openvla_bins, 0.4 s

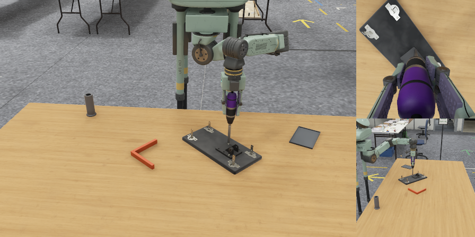R 204 -35 1281, 2 86 50, 100 -2 -1, 36. Base. Camera 788, -1 -87 -50

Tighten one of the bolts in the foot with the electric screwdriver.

128 129 129 128 128 128 43 128 128 128
